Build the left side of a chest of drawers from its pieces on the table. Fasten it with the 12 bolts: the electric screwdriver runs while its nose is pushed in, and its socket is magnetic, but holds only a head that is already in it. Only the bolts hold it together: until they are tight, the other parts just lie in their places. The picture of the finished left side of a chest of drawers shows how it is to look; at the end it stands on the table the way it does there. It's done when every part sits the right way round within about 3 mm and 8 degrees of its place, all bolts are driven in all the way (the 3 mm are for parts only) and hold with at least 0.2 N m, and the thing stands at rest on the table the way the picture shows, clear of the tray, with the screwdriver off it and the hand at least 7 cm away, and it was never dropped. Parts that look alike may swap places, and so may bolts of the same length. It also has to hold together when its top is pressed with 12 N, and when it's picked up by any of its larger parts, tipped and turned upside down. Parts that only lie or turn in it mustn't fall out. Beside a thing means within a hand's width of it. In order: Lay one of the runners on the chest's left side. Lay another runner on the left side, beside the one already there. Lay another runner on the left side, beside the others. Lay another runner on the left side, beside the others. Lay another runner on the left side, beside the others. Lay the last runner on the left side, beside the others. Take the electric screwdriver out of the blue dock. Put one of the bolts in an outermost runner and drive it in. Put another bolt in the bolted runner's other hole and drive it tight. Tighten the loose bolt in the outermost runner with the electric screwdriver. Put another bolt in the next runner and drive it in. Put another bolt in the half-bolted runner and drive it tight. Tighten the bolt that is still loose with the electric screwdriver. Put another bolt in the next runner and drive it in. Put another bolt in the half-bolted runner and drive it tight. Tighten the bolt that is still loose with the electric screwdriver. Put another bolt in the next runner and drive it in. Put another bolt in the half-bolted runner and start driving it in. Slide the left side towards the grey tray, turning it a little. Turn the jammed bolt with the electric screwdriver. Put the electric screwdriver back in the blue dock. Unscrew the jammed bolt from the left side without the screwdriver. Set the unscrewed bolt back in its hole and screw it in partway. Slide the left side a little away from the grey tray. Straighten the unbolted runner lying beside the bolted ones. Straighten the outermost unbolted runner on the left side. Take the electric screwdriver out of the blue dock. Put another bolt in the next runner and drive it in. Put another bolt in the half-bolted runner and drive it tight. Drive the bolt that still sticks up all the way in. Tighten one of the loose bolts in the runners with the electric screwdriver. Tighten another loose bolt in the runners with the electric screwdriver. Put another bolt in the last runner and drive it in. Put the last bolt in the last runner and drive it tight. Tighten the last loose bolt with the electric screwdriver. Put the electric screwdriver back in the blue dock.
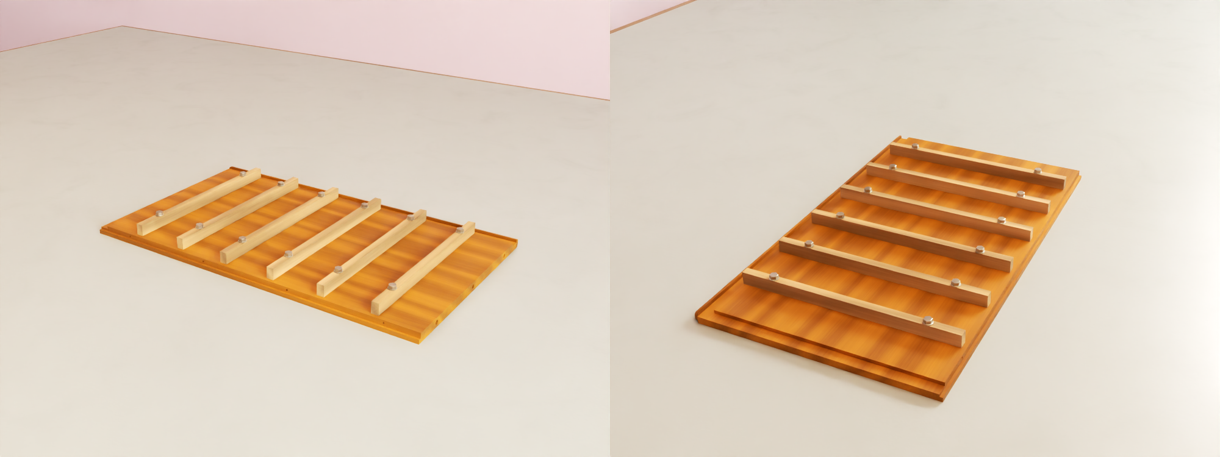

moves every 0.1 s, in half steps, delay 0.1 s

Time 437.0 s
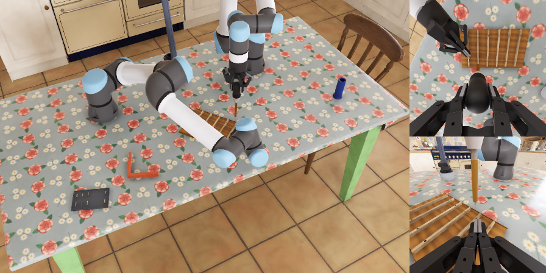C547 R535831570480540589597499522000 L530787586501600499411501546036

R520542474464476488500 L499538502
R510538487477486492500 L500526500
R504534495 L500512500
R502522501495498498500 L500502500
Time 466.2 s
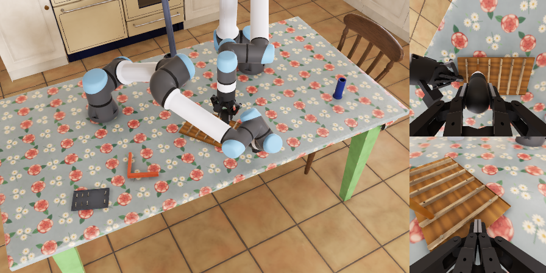C547 R540841564470565570592500539000 L517802561501600499411501546036

hold
hold
hold
L502510501
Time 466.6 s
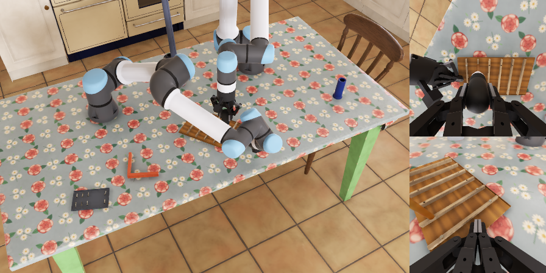C547 R540841564470565570592500539000 L517802560501600499411501546036

hold
hold
L499510502
hold
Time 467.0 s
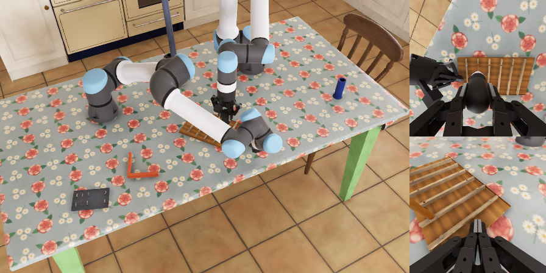C547 R540841564470565570592500539000 L517802561500600499411501546036

hold
hold
hold
hold
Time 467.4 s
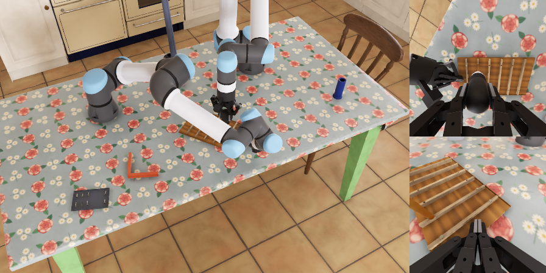C547 R540841564470565570592500539000 L517802561501600499411501546036

hold
L500512500
hold
L500510500
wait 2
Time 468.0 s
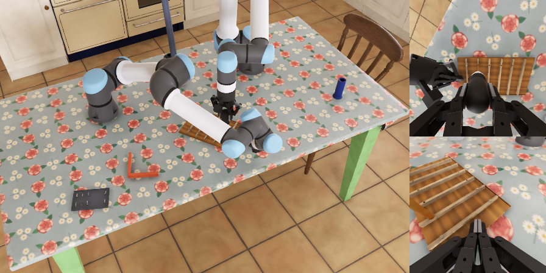C547 R540841564470565570592500539000 L517802560501600499411501546036

hold
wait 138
L501506503
L501500503
L500488500
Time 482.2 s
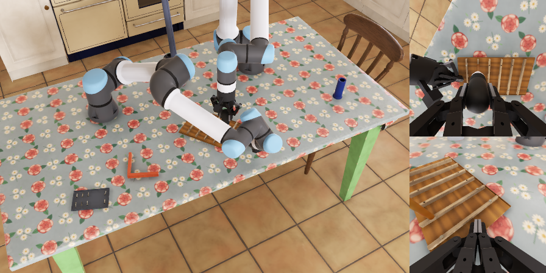C547 R540841564470565570592500539000 L517802561500600499411501546036

L500474500
L500452500
L500430500
R499498502500500500514 L500422500
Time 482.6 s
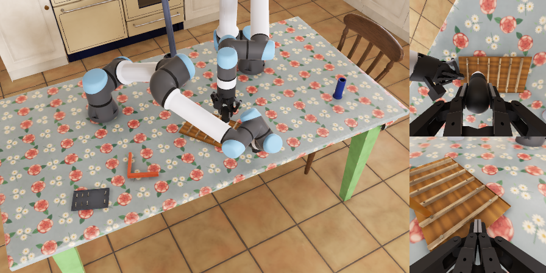C547 R540841564470565570592500539000 L517797561501600499411501546036

R499484502 L500418500
R500462491497502501508 L500430500
R499442473497506503500 L500450500
R489438451493514506500 L500472500
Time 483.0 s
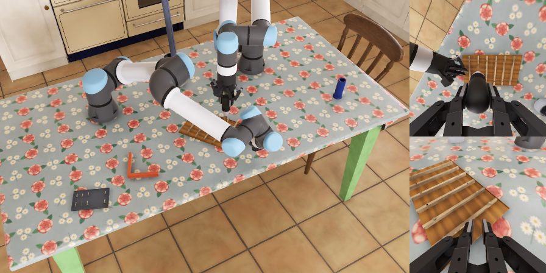C547 R540837563471565570592500539004 L517780561501600498411501546036

R475448428487524510500 L500486500
R462458413485530513500
R453462409485532515500
R449462412484532517500
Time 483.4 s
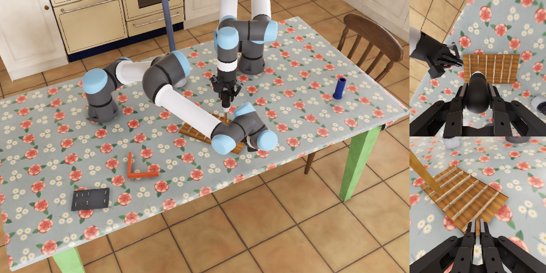C547 R535825549477569569597509523006 L517777561501600499411501546036

R447464416484534517500
R443468416484536517500
R439468421484534517500
R434468421484536517504
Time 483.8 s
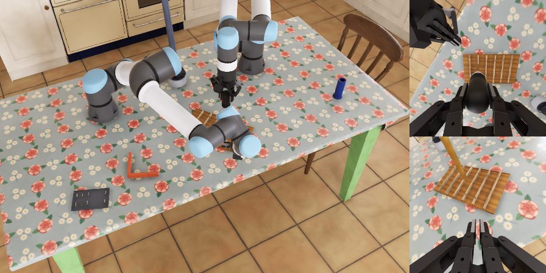C547 R523818530486575565597523495006 L517777561500600499411501546036

R431470424485536515500
R427472427486538516500
R426476430486538518500
R424478434486538518500
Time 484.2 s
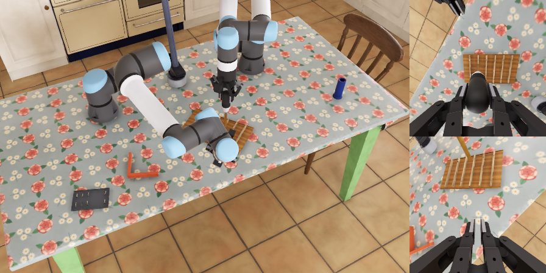C547 R507811513494580560588532465010 L517777561500600499411501546036

R420478439486540518500
R415482441486540516500
R414486447488540517500
R411488450488542517500
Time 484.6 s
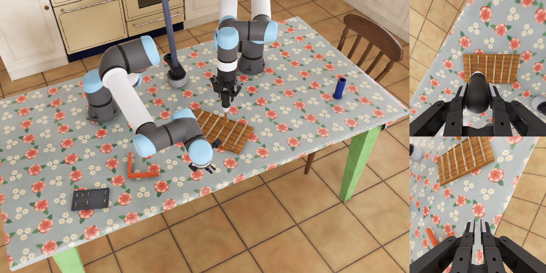C547 R490807499501585552568538438010 L517777561500600499411501546036

R411490454488544517500
R410496456488544517500
R409500462488544517500
R407502468489544515500
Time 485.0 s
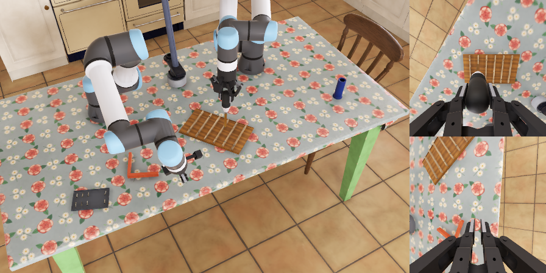C547 R470805488506590544538539416010 L517777561500600499411501546036

R405508472489544515500
R404514475489544515500
R404516480491546516500
R402520485491548516500
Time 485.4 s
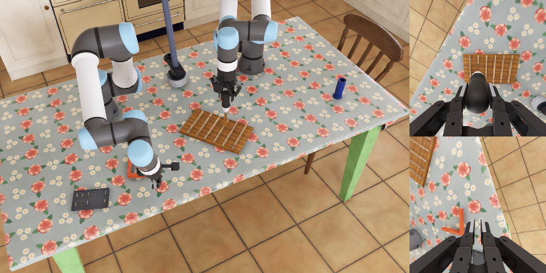C547 R449807482510593535503535406010 L517777561500600499411501546036

R404524490489546515500
R406526496489546515500
R408530501492548514500
R408534505492548514500
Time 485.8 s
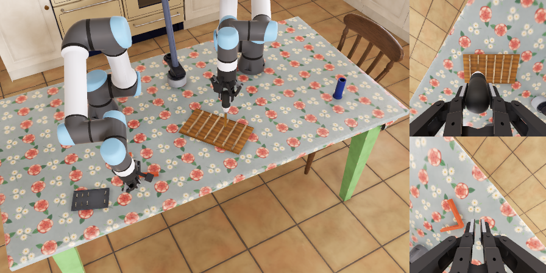C547 R427812479510596525466527410010 L517777561500600499411501546036

R406536509490548513500
R411536513491548511500
R413540519491548511500
R416542522491548511500
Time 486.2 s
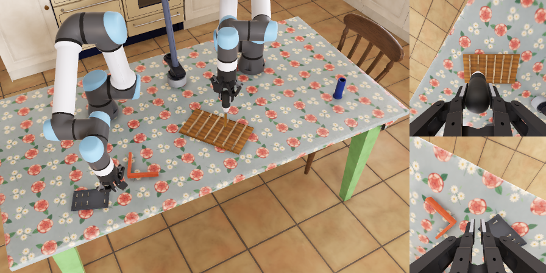C547 R407820481510598515433518428010 L517777561500600499411501546036

R418544527491550511500
R419546530491550511500
R422546533491548511500
R429542532493542510500
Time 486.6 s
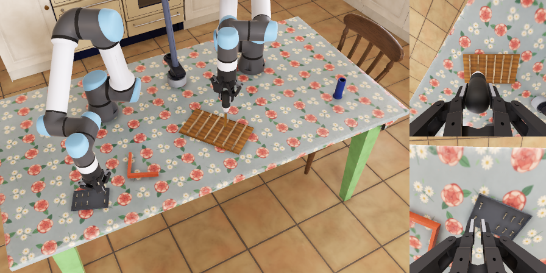C547 R388829487506600506410508458010 L517777561500600499411501546036

R442534527494536508500
R459526519495528507500
R473518512498518505500
R483510508498510504500
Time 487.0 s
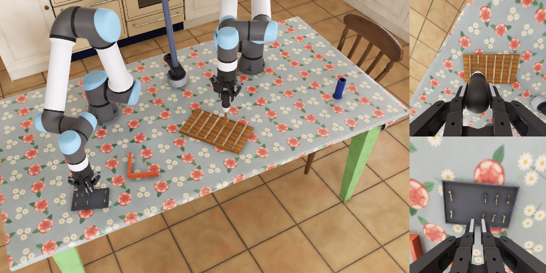C547 R376837493502600500401502485010 L517777561501600499411501546036

hold
hold
hold
hold
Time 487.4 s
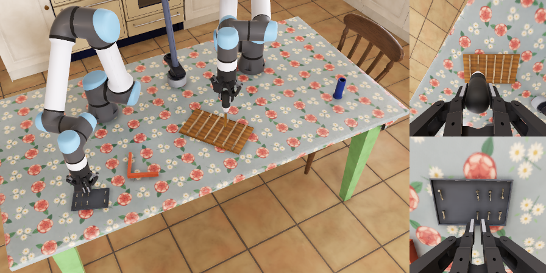C547 R373838494500600499401500489010 L517777561501600499411501546036

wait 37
R500502500
R501506498
R501510498
R501510498
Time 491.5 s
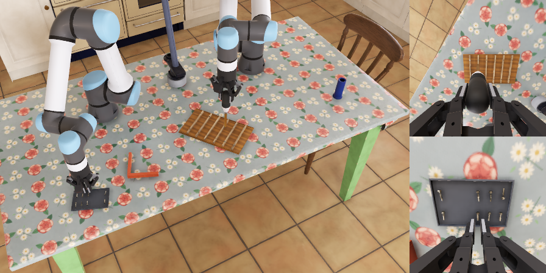C547 R374839493500600499401500489010 L517777561501600499411501546036

R500510500
R500510500
R500512500
R500512500
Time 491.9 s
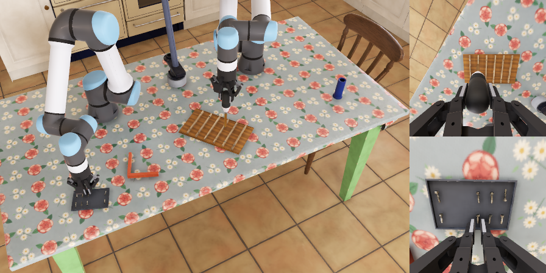C547 R374842493500600499401500489010 L517777561501600499411501546036

R500508500
R500504500
hold
R500504500
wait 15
R500504500500500500490
